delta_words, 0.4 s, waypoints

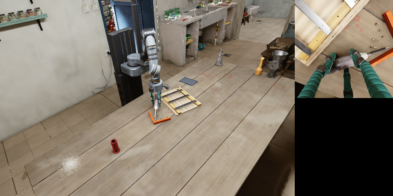R -5 853 1112, 0 100 2, 40 2 -92, 52. Base. Camera 1657, -6 58 81, 99 10 0

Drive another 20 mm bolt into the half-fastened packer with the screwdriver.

R left 1 up 1 near 10 tipaway 0 close 39
